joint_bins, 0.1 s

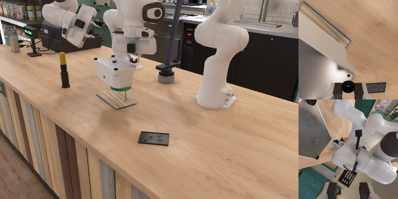R joints 6 -5 3 139 67 91 -76, 419 -109 330, -42 87 -27, -54 0 84, 30. L joints 0 -23 42 154 22 46 56, 359 109 225, -1 0 -100, -54 84 0, 16. Camera 1115 959 547, -65 -64 -42, -71 70 2

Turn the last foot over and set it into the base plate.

128 128 128 128 128 128 128 97 128 128 128 128 128 128 128 0
